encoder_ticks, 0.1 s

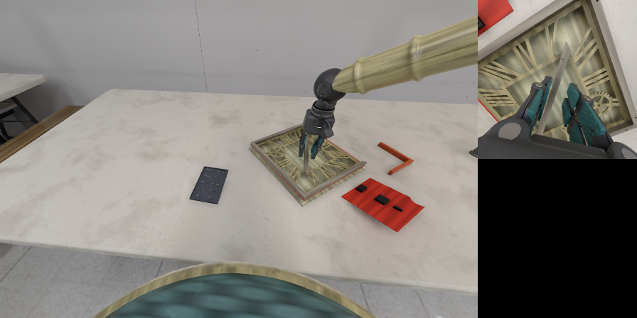R joints 147 32 30 118 -53 -56 58, 636 -187 837, 0 0 -100, 16 99 0, 30. Torso joints 411. Base. Head 6 44. Camera 131 8 1263, 71 8 -70, 11 -99 0
3715,2408,2395,3392,1451,1410,2710,30,411,0,0,2048,2119,2553

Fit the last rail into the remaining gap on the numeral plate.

3715,2409,2393,3394,1450,1411,2710,22,411,0,0,2048,2119,2554
